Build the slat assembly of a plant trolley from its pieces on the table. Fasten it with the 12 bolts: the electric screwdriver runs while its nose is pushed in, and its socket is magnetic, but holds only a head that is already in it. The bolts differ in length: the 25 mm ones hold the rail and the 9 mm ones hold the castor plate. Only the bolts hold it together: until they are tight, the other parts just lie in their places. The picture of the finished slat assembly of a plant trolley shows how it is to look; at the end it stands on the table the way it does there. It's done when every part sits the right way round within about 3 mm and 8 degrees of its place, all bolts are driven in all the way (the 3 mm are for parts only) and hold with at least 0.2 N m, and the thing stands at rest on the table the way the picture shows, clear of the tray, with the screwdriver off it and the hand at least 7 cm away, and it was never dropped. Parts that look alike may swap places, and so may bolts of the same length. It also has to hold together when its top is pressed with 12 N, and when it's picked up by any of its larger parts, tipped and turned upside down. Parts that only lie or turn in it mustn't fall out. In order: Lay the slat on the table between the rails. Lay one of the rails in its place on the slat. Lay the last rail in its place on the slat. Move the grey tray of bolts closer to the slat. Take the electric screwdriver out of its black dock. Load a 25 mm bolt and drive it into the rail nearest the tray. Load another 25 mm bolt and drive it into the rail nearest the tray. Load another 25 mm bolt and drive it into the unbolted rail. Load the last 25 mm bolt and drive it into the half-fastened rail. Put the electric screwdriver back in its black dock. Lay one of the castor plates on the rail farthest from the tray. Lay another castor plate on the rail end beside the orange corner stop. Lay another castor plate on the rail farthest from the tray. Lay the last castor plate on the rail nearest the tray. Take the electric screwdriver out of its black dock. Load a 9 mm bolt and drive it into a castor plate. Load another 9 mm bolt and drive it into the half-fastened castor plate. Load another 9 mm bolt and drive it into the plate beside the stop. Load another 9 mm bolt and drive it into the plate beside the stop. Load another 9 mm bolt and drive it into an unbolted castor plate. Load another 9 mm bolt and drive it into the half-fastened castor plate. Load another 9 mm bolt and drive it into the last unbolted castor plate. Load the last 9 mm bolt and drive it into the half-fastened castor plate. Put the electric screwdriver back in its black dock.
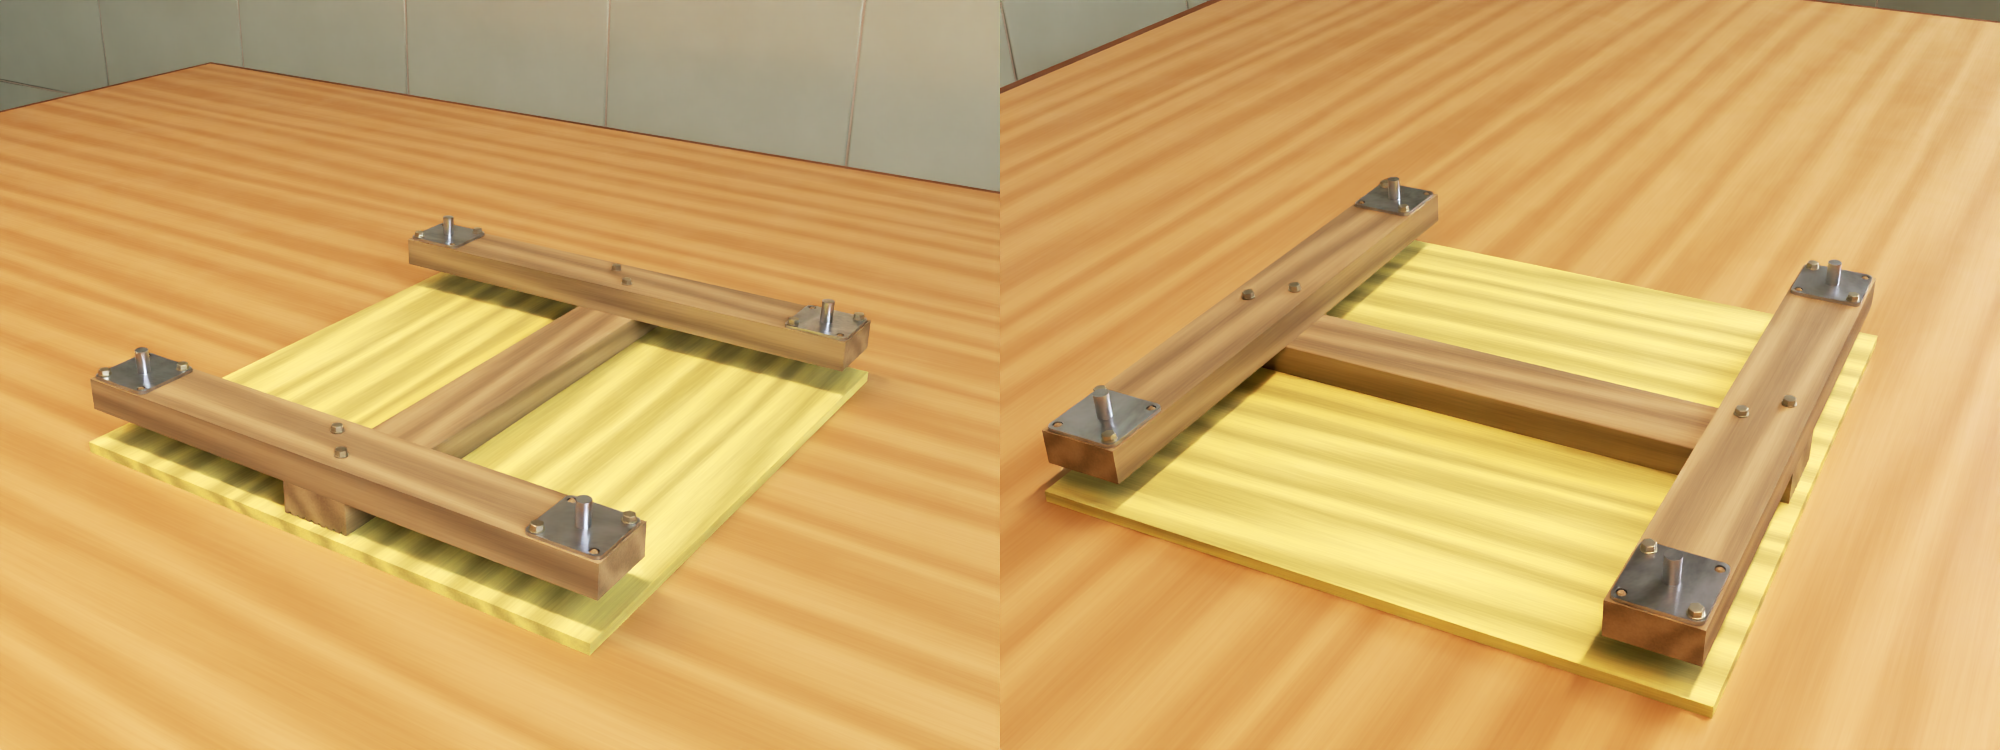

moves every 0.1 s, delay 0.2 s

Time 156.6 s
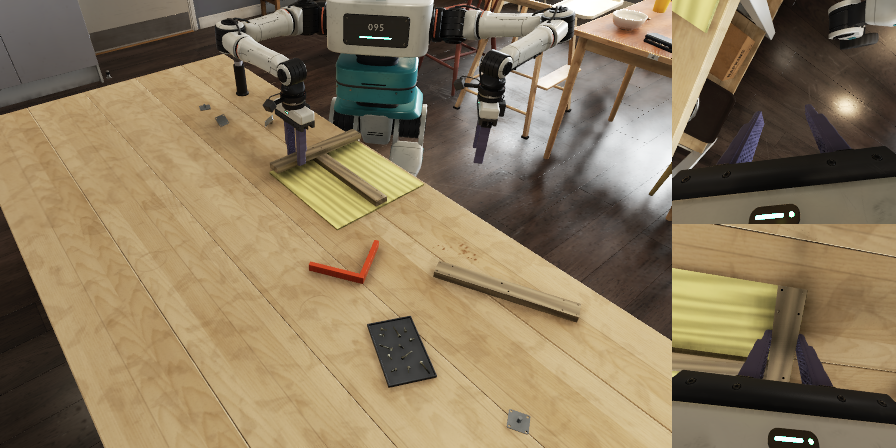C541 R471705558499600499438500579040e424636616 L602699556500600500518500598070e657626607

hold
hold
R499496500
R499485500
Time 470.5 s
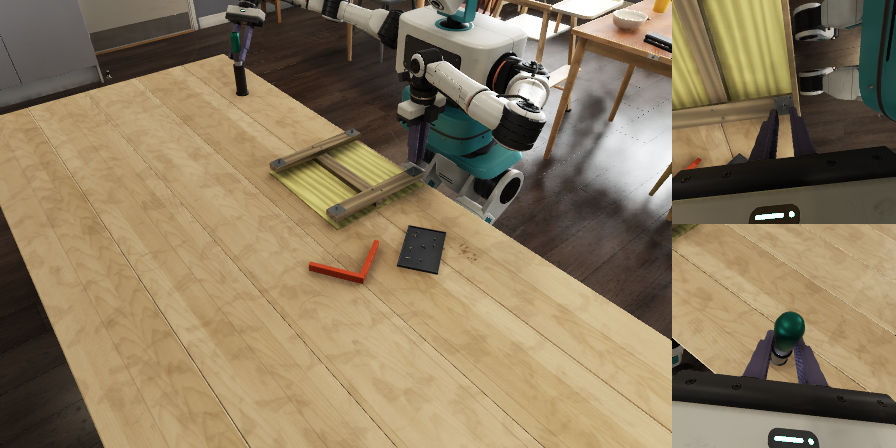C541 R413677679477579443408500538032e500641701 L554691536500600500579500562006e595629471

R500463500 L502510455
R499461499 L502511451
R499460499 L502510450
R499463499 L503509449499499500500
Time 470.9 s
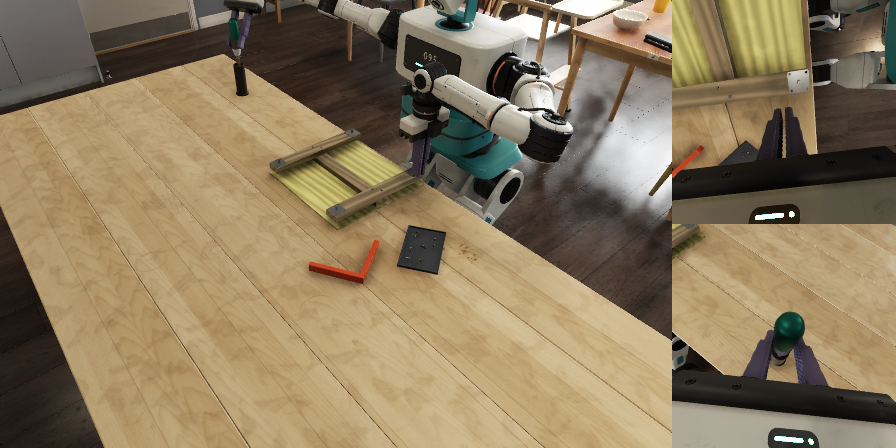C541 R413665679476579443408500538032e497637699 L555694521500600501579500562006e608634468

R500469499 L504509449
R500473500 L504509449
R501476500 L504508449e523501502
R500482500 L503509449
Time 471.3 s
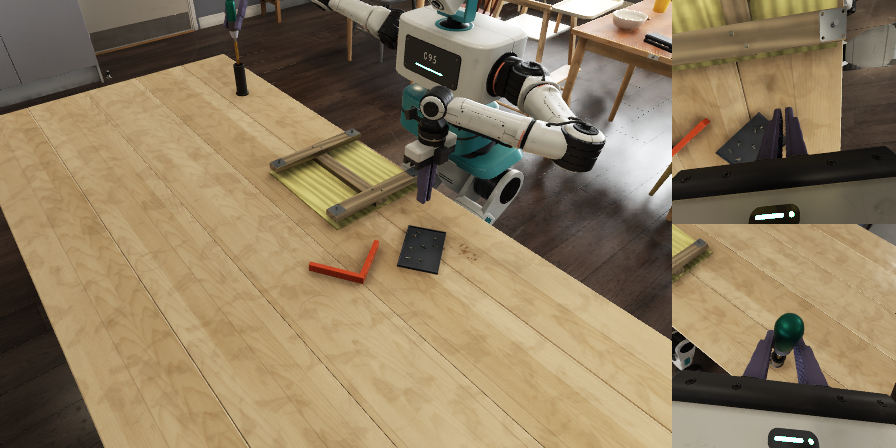C541 R412648679476579443408500538032e491626692 L556699496500600501578499563006e627639467

R500488501 L502511451
R499494500e498491492 L502512459
L501511469499499501500
L500509481
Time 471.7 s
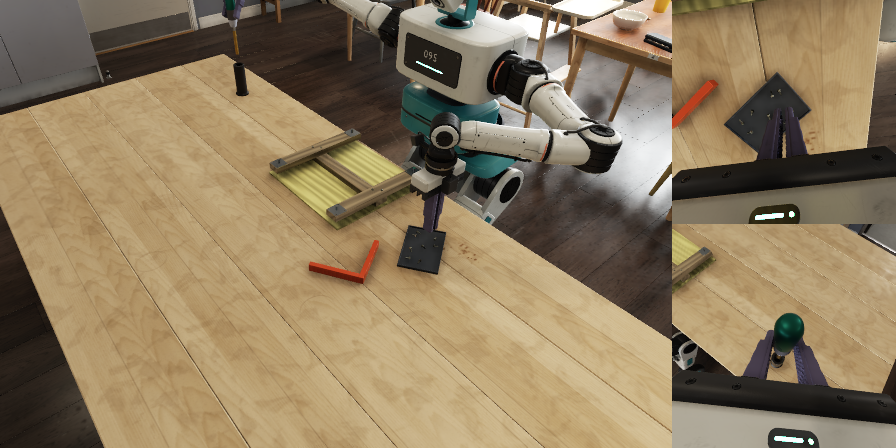C541 R413642679476579443408500538032e490621689 L557703476500600501578499563006e632639467

L499506491
L499503497
L499501499
R501499500 L500500500500500500500
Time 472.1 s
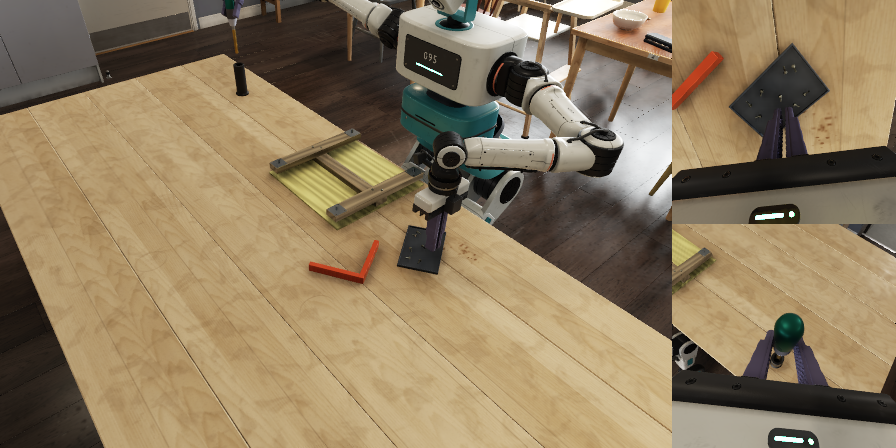C541 R412641679476579443408500538032e490620688 L557706466500600500577500563006e633641467

L500500500
hold
hold
hold
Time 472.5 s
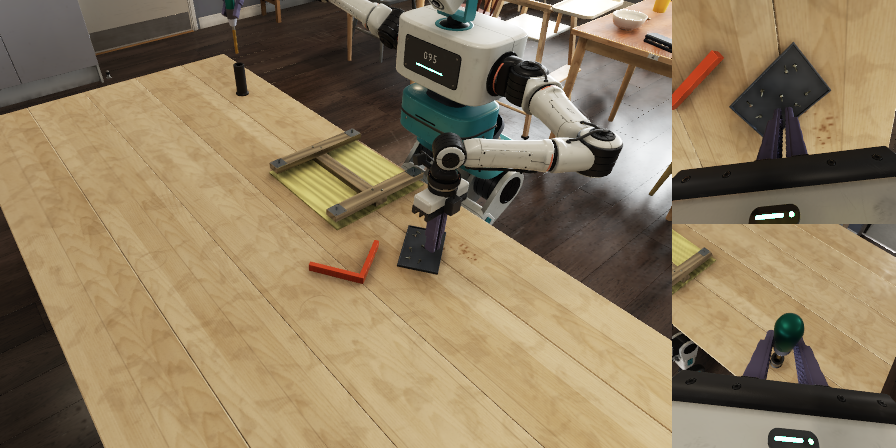C541 R412641679476579443408500538032e490620688 L557707466500600500577500563006e633641467

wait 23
L500501501
L498502503
L496504506500501500500
L496506506
L497507505
L499506502e498498500
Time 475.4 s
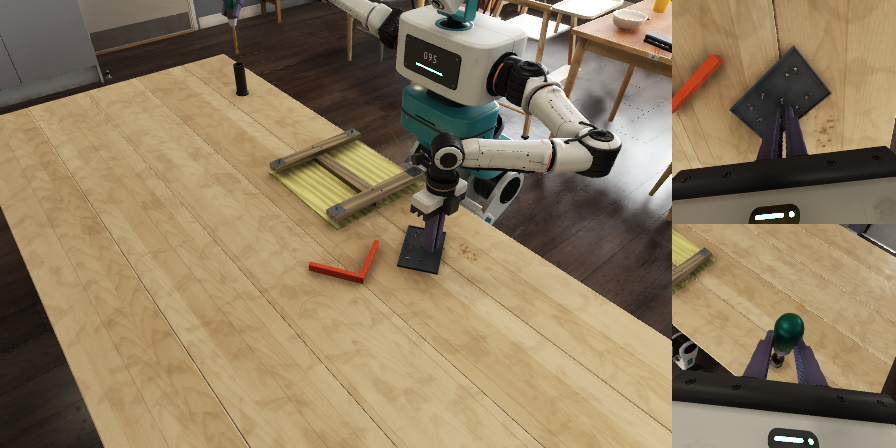C541 R412641679476579443408500538032e490620688 L556708468500600500578500563006e632641467

Re499499498 L500505500
L499503501e499499500
L498501502
L497500502
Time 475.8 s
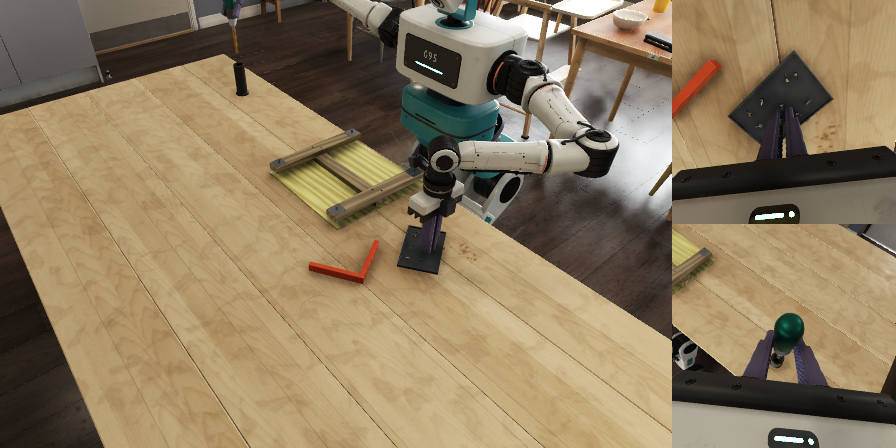C541 R412642679476579443408500538032e490620689 L555711469500600500578500563006e631642467

L499502501
R500499500
L500500500500500500494
hold
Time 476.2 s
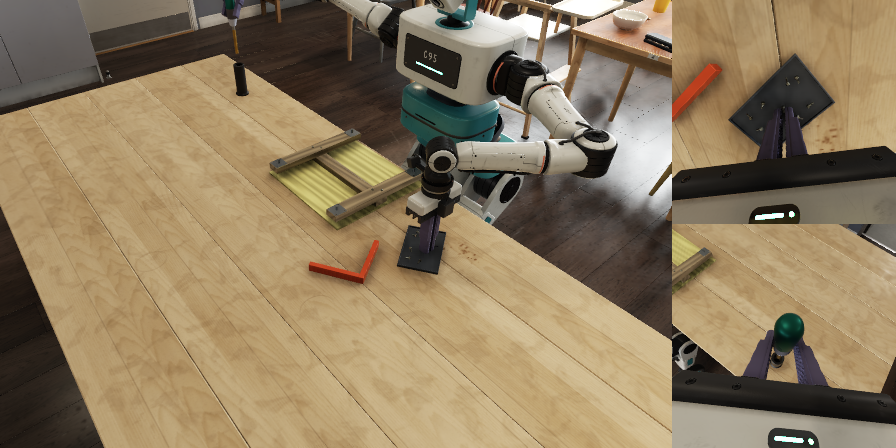C541 R412641679476579443408500538032e490620689 L554711469500600500578500563006e630641467

hold
hold
hold
hold
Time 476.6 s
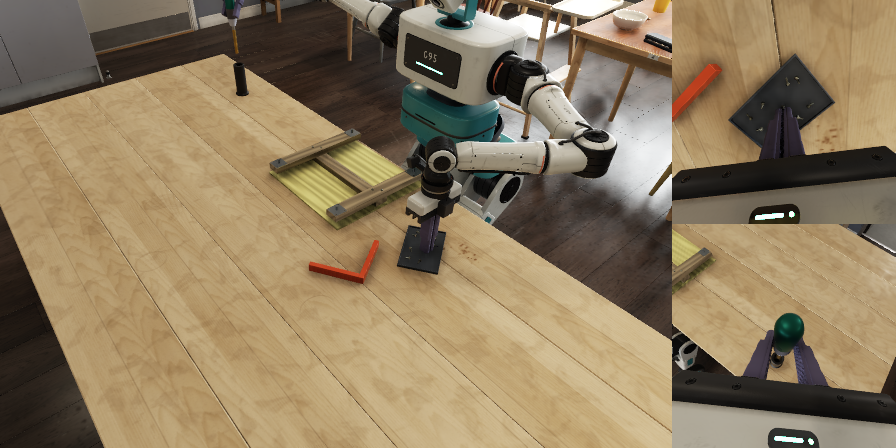C541 R412641679476579443408500538032e490620689 L554711469500600500578500563002e630641467

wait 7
R503499497500499500500 L499497501501500501500
R506499493500498500500 L498493503502500502500
R511499484500497500500 L494487509507500506500
R517499474501496500500 L489484516513499511500
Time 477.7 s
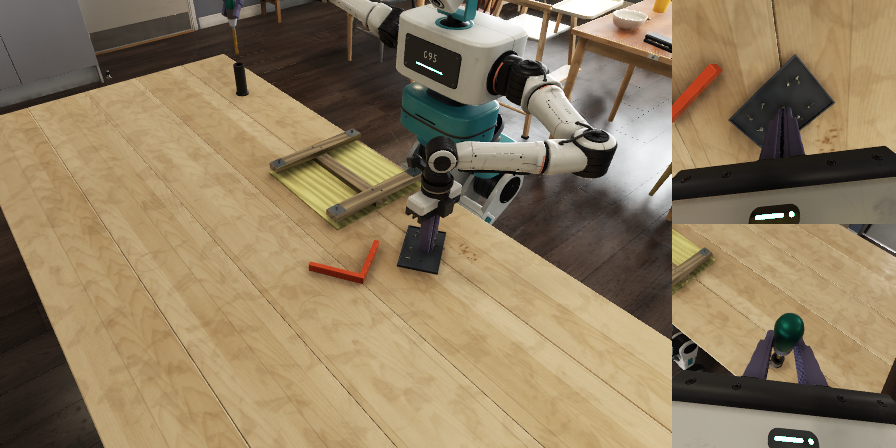C541 R413641678477579443407500537032e491622691 L554710470499600501578500563002e631641467

R523501465501494500500 L481483523519499516500
R527503459501492500500 L475483529523500520500
R530502457501491499500 L474483533525499522500
R531499456501491499500 L474484534525499522500
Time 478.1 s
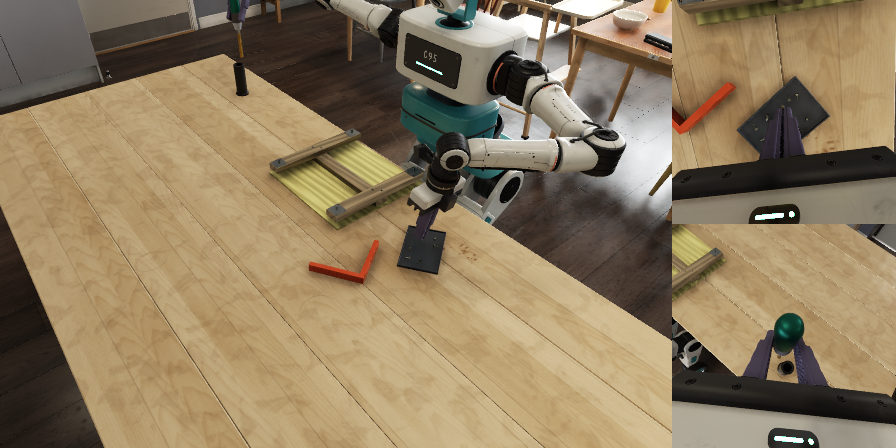C541 R421642665481580444405499531032e496632698 L548703478480595523578501563002e637642468

R530498456501491499500 L475484535525499522500
R529500456501491499500 L475483536526499522500
R530500455501490499500 L475483534526499522500
R531499454500490499500 L475484531525499521500
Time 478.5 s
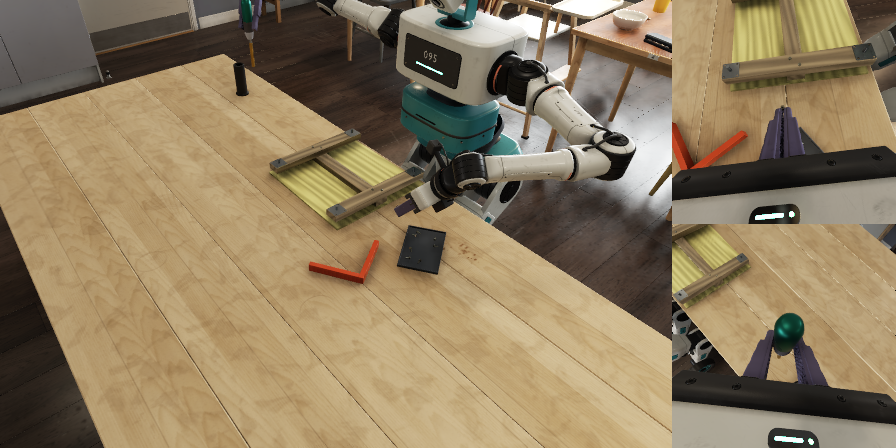C541 R434643646488582444402498518032e497635699 L537695494453569555577501564002e643647470

R531498455500491499500 L478488527522500519500
R530498456501491500500 L481493523518500516500e490520500
R531497454500491500500 L486498516512499510500
R532498453500491499500e493487491 L492501510506499505500
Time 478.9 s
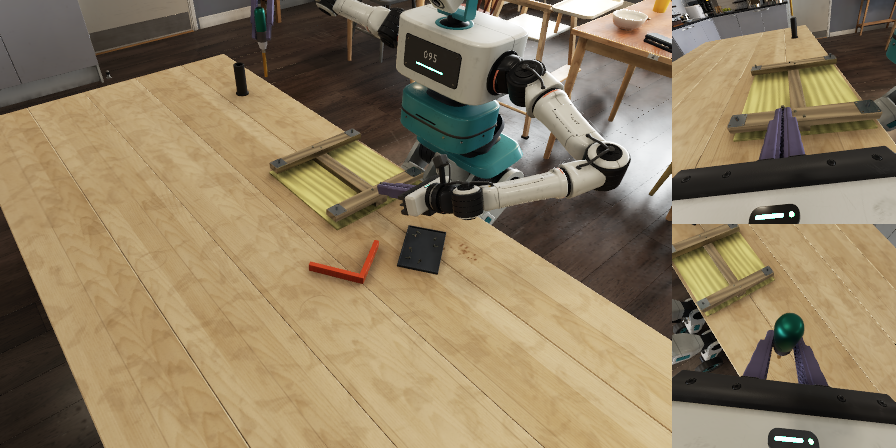C541 R446643628496583444400499506032e497635699 L528690506439533572576501565002e642653471

R532499454500491499500 L497501505
R530500456500491499500 L500501501501500500500
R528501457500491499500
R528499457499492500500e491481483 L500500500
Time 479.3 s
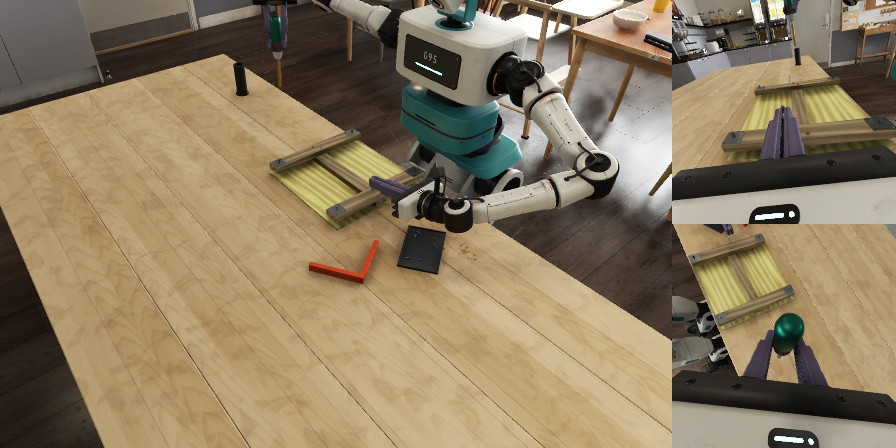C541 R461643605505584446400499490032e492628693 L523689510435518574575501566002e639658471

R530499456499492500500
R530499456499491500500
R530501456499491499500
R531501455499491499500
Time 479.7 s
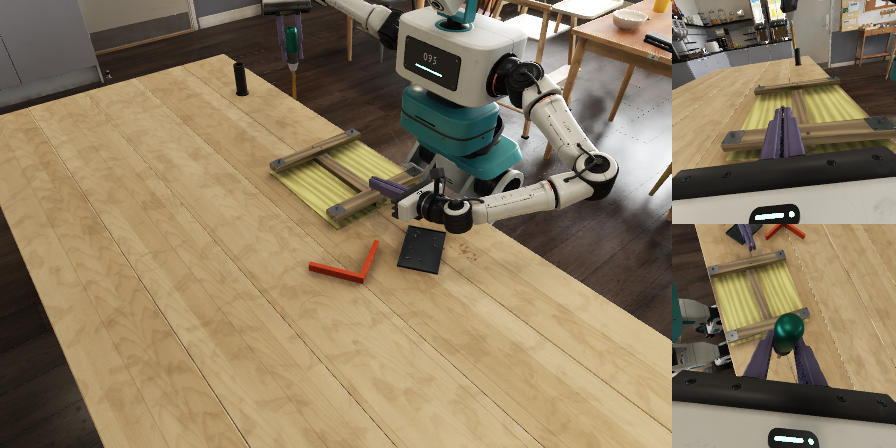C541 R473643589511584447402500479032e488622687 L523690510436518574576500565002e639658471

R532501454499491499500
R532501453498492499500e490479465
R530500453498492499500
R528499453498492500500
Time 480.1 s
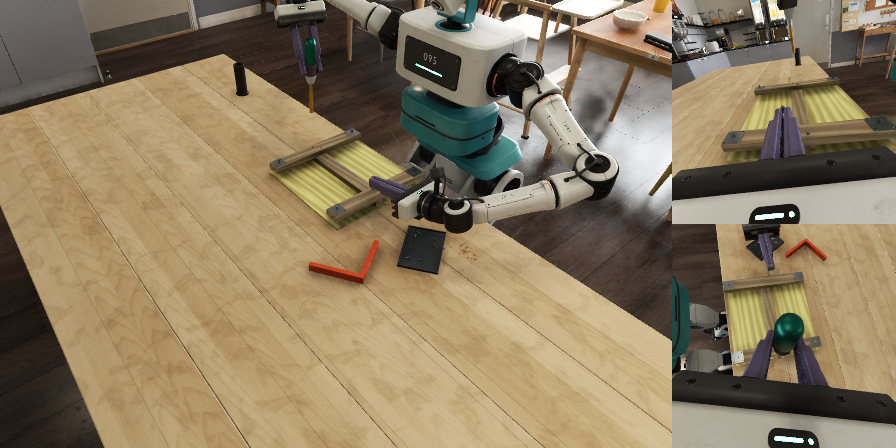C541 R488644566520584449407501464032e482611670 L523689510436518574576500565002e639658471

R527499452498492500500
R528498453498491499500
R529498453497491499500
R528499453497492499500
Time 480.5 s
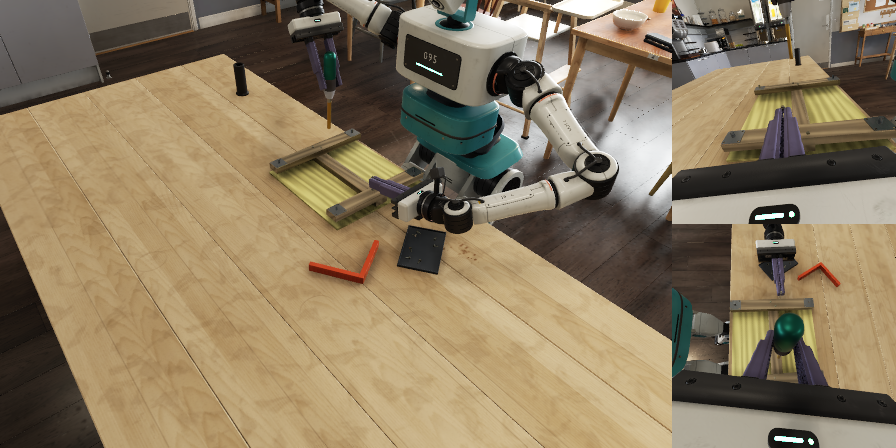C541 R499645548526583451411501454032e479605655 L523690510436518574576500565002e639658471

R528500453497492499500
R528501453497492499500
R527503455497492499500
R526506459498493499500
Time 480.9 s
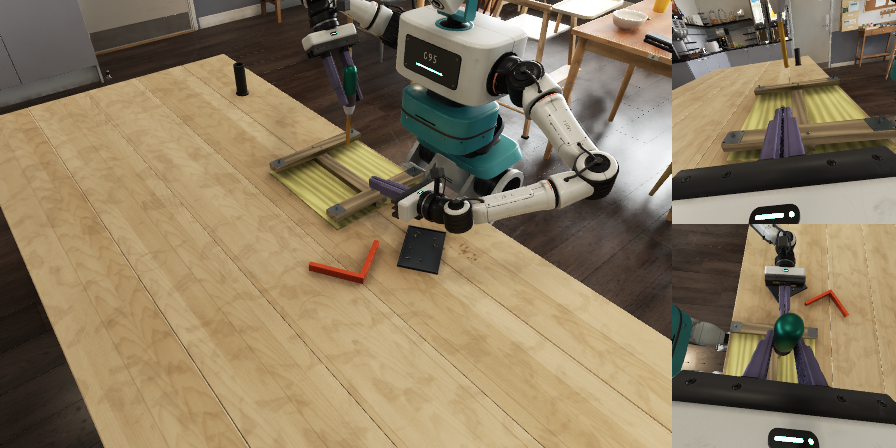C541 R514645526535581453419501441032e480603628 L523690510436518574576500565002e639658471

R520509468498495500500
R514510478497496500500
R506508488
R502505495499499500500
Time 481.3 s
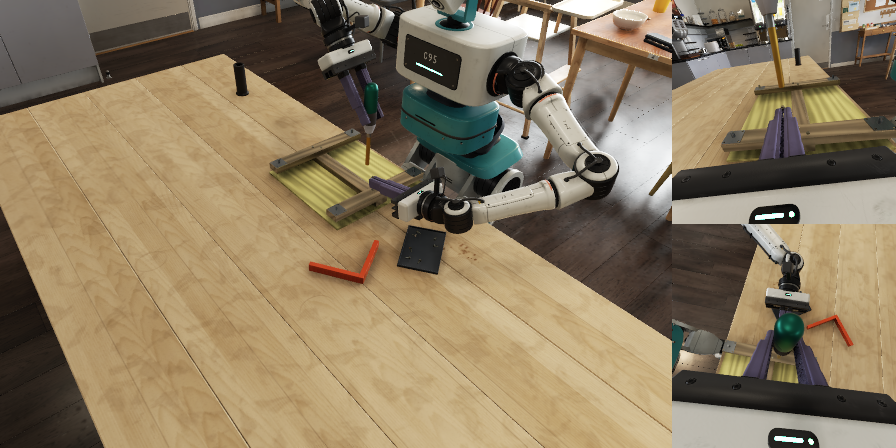C541 R524649510540580455426500433032e483605613 L524690510436518574576500565002e639658471

R501503498
hold
R499499500
hold
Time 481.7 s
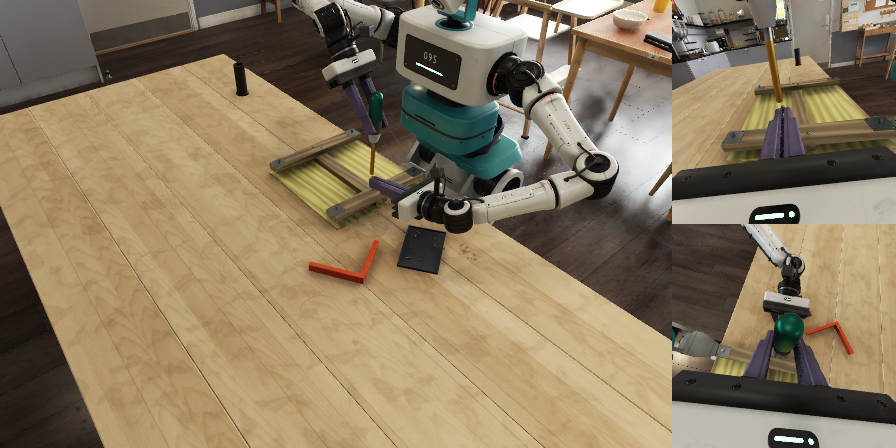C541 R526651508541579455427499432032e483606612 L524690510436518574576500565002e639658471

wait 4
R501501501
R503504502
R503504501
hold
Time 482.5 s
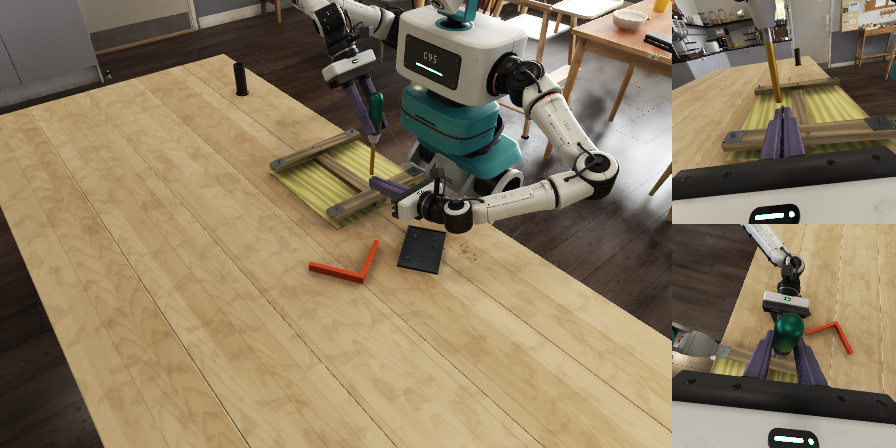C541 R525652508541579455427499432032e483606612 L524690510436518574576500565002e639658471

hold
R500499501500500499500
hold
R500499500
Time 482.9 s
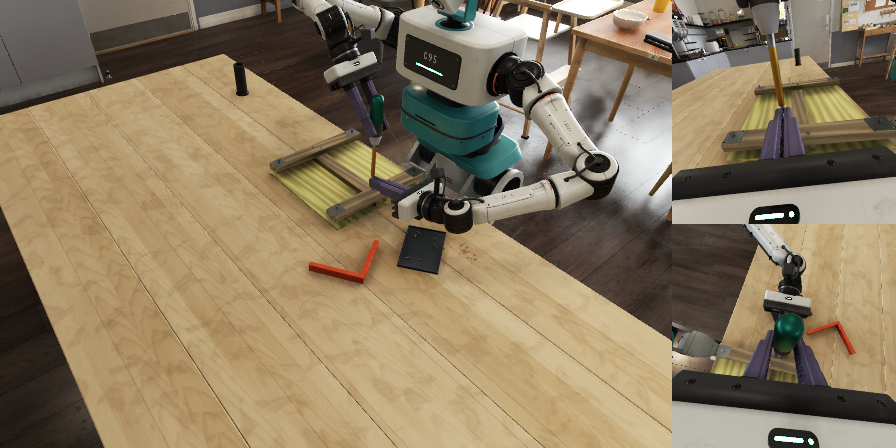C541 R526653508541579455427499432032e483607612 L524690510436518574576500565002e639658471

hold
R501502500
R501504501e502497501
R501505501
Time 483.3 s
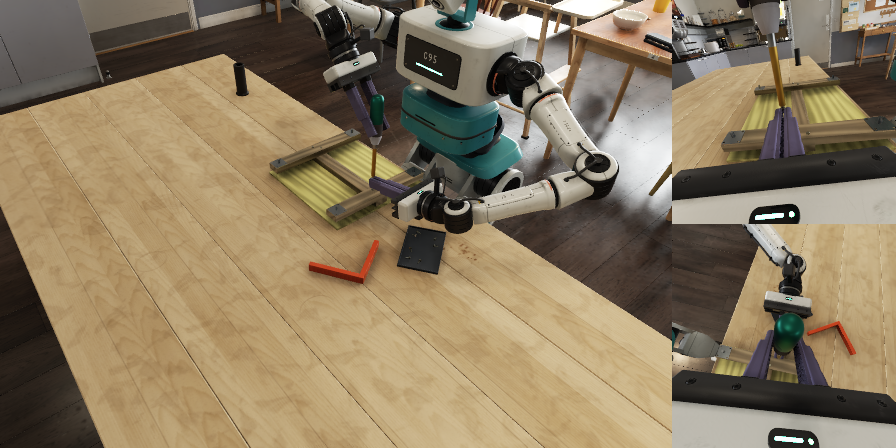C541 R526653508542579455427500432032e483607612 L524690510436518574576500565002e639658471

R500505501
R500507501
R500507501 L500497501501500502500
R500506502 L499497500503500503500
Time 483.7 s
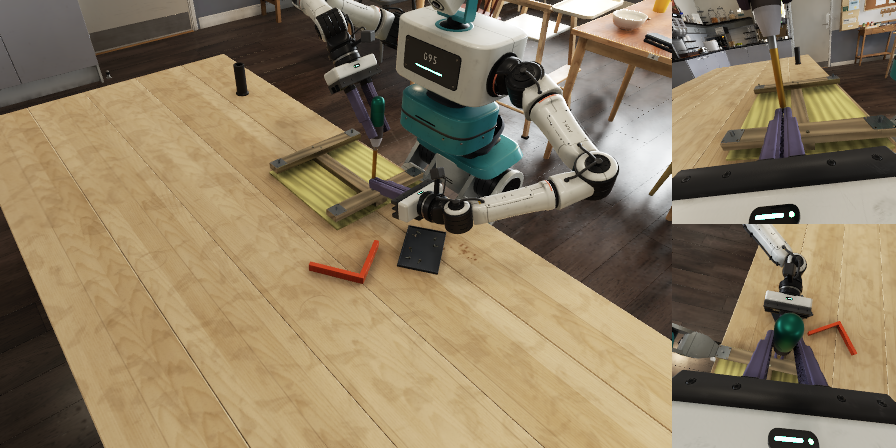C541 R527654508542578454427499432032e483607613 L524690510436519574576500566002e639658471

R500506502 L499497500505500505500
L499497500506500506500
L499498501507500506500
L498498501506500505500
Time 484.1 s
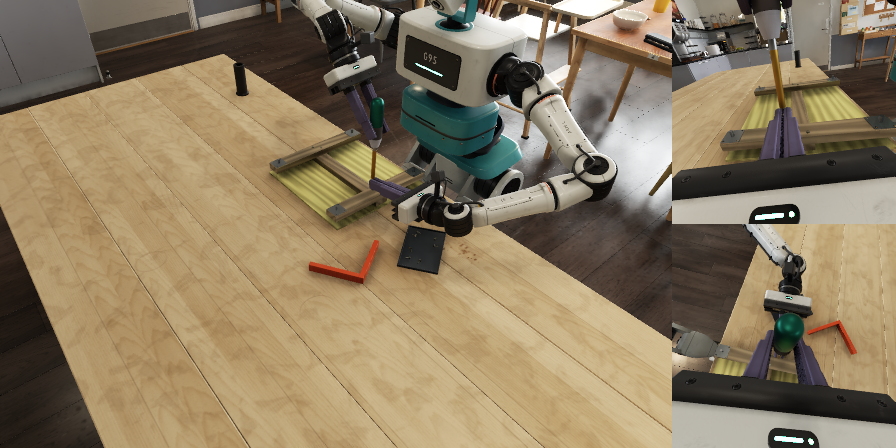C541 R526655509541578454427499432032e483607613 L524690510435513575576500565002e638661471

R501505500 L498498500505499504500
hold
R501504501
R501501501
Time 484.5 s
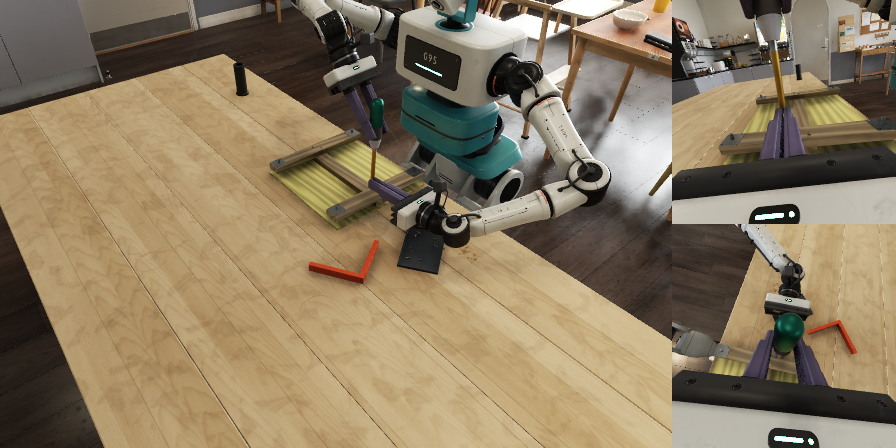C541 R526655508541579454427499432032e483607613 L523690511435503576576500565002e638664472

R501500501
R502499500
R502498500
hold
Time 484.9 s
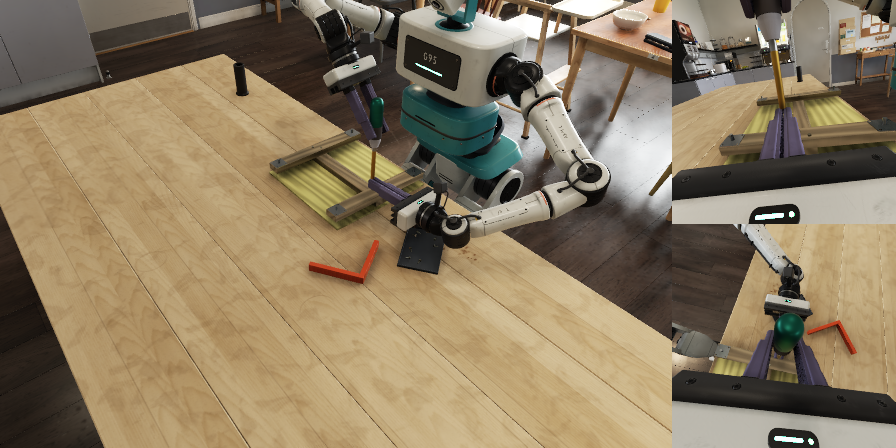C541 R526655508541579454427499432032e483606613 L523690511435503576576500565002e638664472

hold
hold
R501500501
hold
hold
